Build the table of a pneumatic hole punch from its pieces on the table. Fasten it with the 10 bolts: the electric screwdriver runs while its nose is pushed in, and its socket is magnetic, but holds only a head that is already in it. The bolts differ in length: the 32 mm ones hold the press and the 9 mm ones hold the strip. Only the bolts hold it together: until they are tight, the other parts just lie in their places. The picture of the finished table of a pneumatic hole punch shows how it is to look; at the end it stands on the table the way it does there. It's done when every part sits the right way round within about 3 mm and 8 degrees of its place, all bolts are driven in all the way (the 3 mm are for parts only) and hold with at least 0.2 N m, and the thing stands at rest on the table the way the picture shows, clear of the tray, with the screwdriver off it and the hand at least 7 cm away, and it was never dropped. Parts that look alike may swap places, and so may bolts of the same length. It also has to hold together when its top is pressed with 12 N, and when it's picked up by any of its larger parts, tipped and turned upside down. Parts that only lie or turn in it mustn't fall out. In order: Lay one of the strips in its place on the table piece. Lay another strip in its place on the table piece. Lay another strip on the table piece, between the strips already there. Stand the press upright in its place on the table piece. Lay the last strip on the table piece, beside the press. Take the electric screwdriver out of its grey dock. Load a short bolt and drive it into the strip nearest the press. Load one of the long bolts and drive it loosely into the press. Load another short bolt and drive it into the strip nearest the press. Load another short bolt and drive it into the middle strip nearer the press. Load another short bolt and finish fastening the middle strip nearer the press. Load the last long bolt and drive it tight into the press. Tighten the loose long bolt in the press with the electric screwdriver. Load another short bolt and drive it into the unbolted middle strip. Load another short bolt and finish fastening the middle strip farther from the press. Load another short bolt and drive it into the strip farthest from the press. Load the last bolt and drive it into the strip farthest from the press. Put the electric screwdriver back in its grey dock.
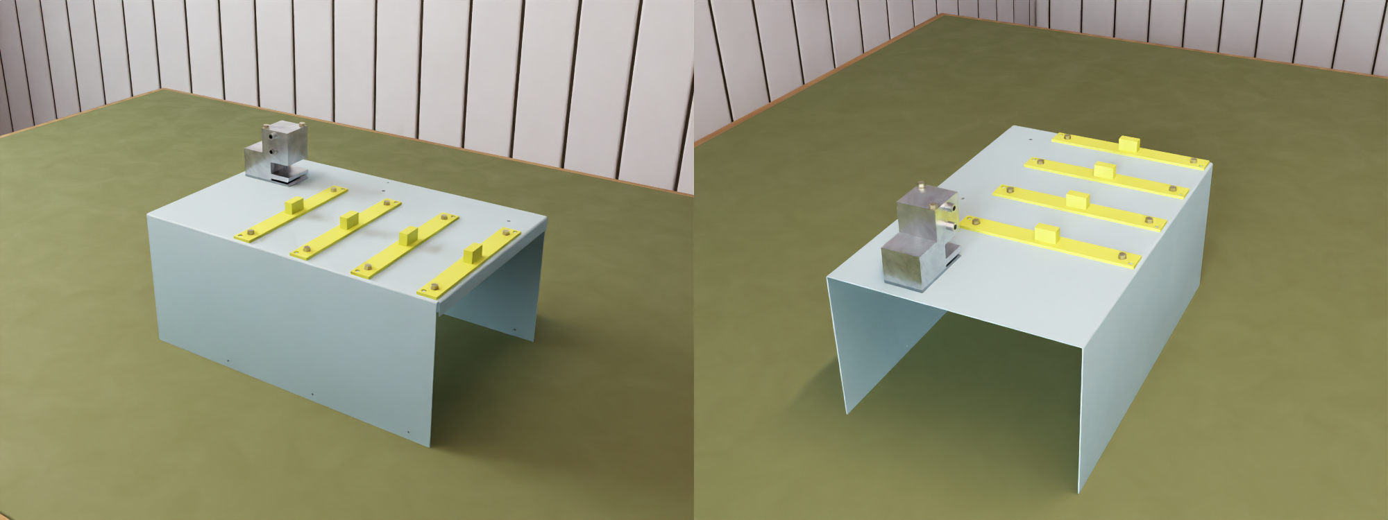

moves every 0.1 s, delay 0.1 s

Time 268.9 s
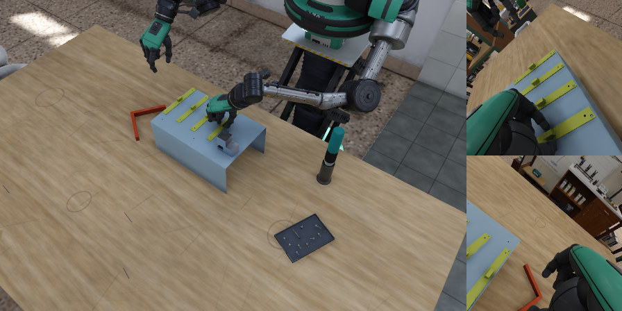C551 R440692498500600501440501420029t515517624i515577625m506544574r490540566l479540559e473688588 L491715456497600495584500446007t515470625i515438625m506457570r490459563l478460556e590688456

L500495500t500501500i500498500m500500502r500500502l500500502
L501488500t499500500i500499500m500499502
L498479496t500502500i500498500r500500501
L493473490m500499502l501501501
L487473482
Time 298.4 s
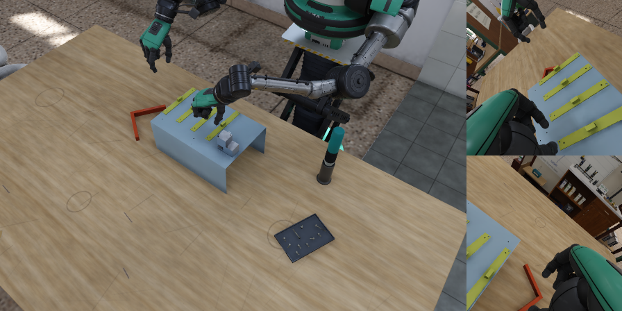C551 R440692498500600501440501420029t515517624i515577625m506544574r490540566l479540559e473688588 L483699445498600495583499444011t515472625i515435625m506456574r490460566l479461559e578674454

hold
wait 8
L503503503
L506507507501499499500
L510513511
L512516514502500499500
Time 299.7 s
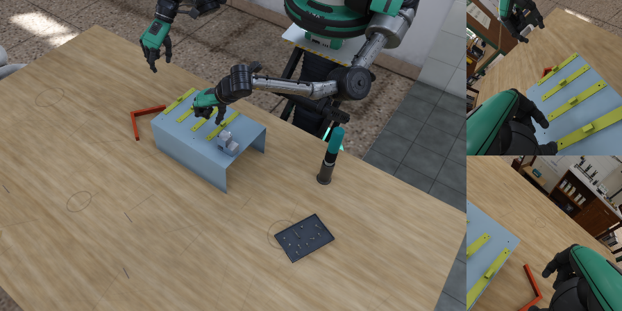C551 R440692498500600501440501420029t515517624i515577625m506544574r490540566l479540559e473688588 L484701447498600496583499444011t515472625i515435625m506456574r490460566l479461559e580675454

L513519516502500499500
L512519517502500498500t500499500i500501500
L510519514
L506518510501500499500t500498500
L504515505t500495499i500503499r500500499
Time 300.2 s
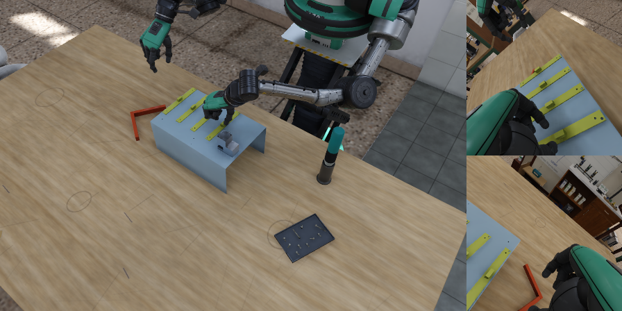C551 R440692498500600501440501420029t515517624i515577625m506544574r490540566l479540559e473688588 L491710454500600498583499444010t515471625i516436625m506456574r490460566l479461559e586684455

L502511502t500494499i500505499m500500497r500500497l500500498
L501506500
Lt500497499m500500497r500500497l501500497
Lt500503501i500497501m500500502r500500502l500500502
Lt500501501i500498501m500500504
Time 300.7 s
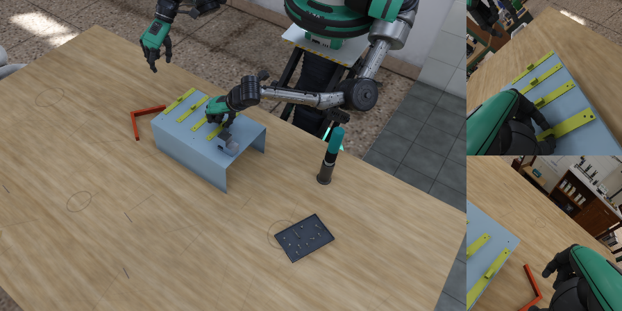C551 R440692498500600501440501420029t515517624i515577625m506544574r490540566l479540559e473688588 L492715456501600499583499444002t515465624i516440624m506456571r490460563l479461557e588687456

Lt500498501i500502501l500500503
Lt500495500
L500499500t500494500i500505500
L500499500t500498499i500502499
L500499500t500494498i501507498m500500498r500500499l500500498
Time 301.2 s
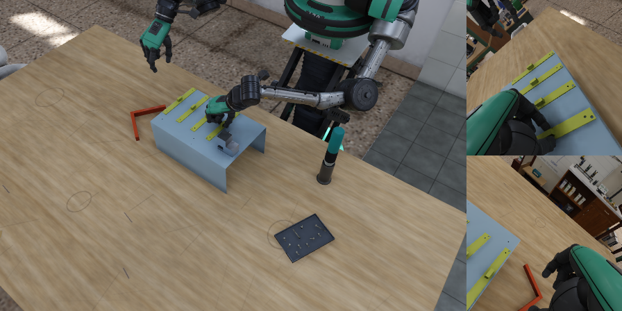C551 R440692498500600501440501420029t515517624i515577625m506544574r490540566l479540559e473688588 L492715456501600499583499444000t515463625i516441626m506456575r490460566l479461560e588687456

L500499500i501506498m500500497r500500497
Li501505499l501500497
Lm500500497r500500497
Lm500500497r500499497l500500498
Lm500500497l500499498
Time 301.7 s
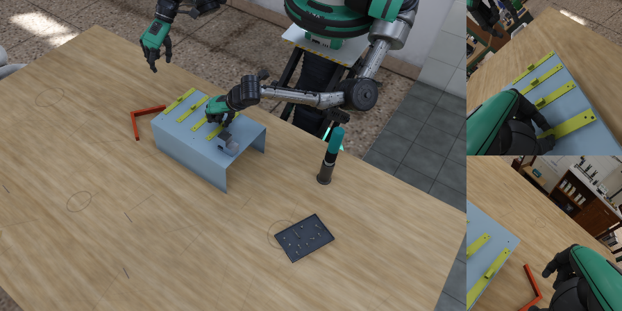C551 R440692498500600501440501420029t515517624i515577625m506544574r490540566l479540559e473688588 L492715456501600499583499444000t515462624i516443625m506456572r490460563l479461557e588687456

L500499500m500500497r500499498
L500497500l500499499
L500493500
L500490500t501495499
L500491500
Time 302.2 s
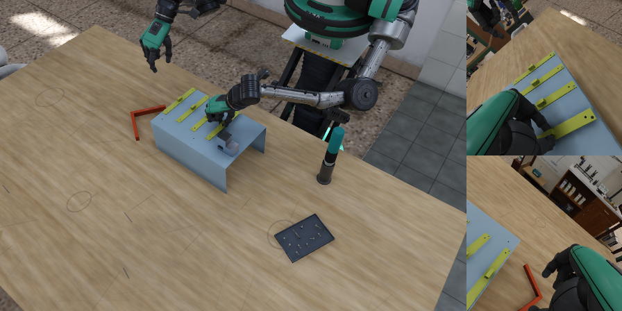C551 R440692498500600501440501420029t515517624i515577625m506544574r490540566l479540559e473688588 L491714456501600499583499444000t515462624i516443625m506456568r490459560l479460555e587686456

hold
hold
hold
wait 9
L500501501499499501500
L500504501497498502500
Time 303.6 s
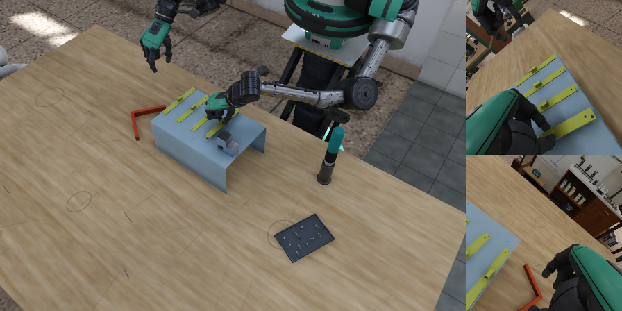C551 R440692498500600501440501420029t515517624i515577625m506544574r490540566l479540559e473688588 L491711456501600499583499444000t515462625i516443626m506456568r490459560l478460555e587686455

L500506501497498502500
L501504501
L501502501
L501502501
L500501500
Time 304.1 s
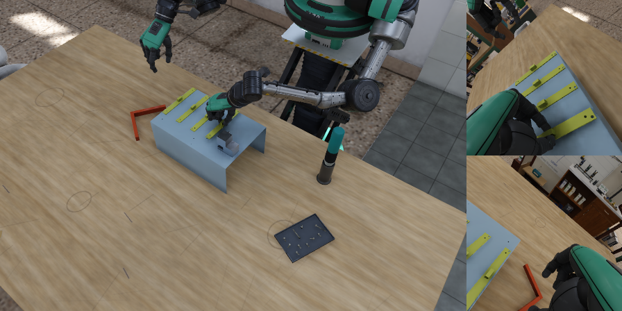C551 R440692498500600501440501420029t515517624i515577625m506544574r490540566l479540559e473688588 L491713456498600496584499446000t515462625i516443626m506456568r490459560l478460555e589688456

L498500499
L499500499
L501501501
L503501500
L502500498
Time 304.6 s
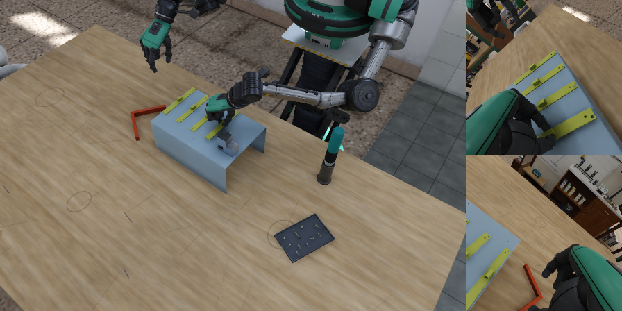C551 R440692498500600501440501420029t515517624i515577625m506544574r490540566l479540559e473688588 L491714456498600496584499446000t515462625i516443626m506456568r490459560l478460555e589688456

hold
L501499500
hold
L500501500
Lt501495498
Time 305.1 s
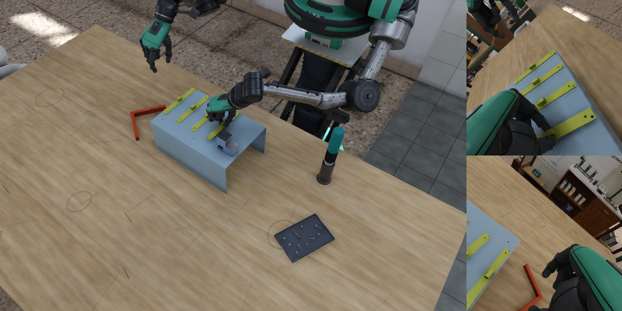C551 R440692498500600501440501420029t515517624i515577625m506544574r490540566l479540559e473688588 L492714456498600496584499446000t515462625i516443626m506456568r490459560l478460555e590688456

L500501500
L500500501
L499500502
L498500502
hold
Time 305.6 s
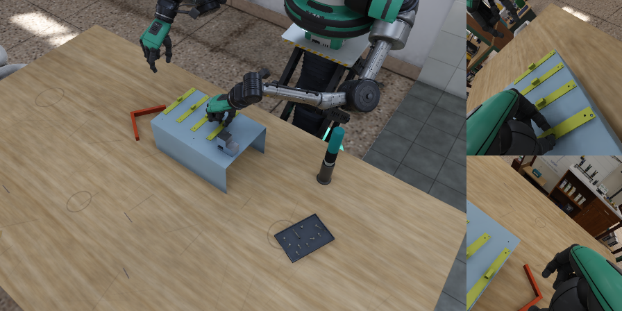C551 R440692498500600501440501420029t515517624i515577625m506544574r490540566l479540559e473688588 L491715456498600496584499446000t516462624i516443626m506456568r490459560l478460555e589688456

L500500500
L501501499
L502501498
hold
L500501499
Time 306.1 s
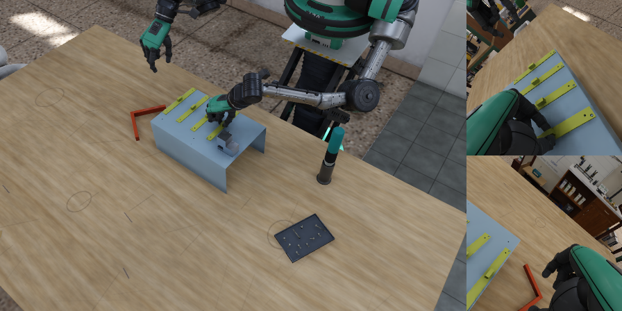C551 R440692498500600501440501420029t515517624i515577625m506544574r490540566l479540559e473688588 L492715456498600496584499446000t516462624i516443626m506456568r490459560l478460555e589688456

hold
hold
Lt500495499
hold
hold
hold
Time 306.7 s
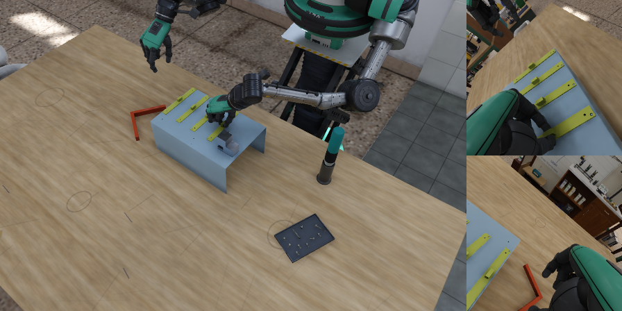C551 R440692498500600501440501420029t515517624i515577625m506544574r490540566l479540559e473688588 L491715456498600496584499446000t516462624i516443625m506456568r490459560l478460555e589688456

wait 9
L499499501
L498499502
L497499502
L497499502
hold
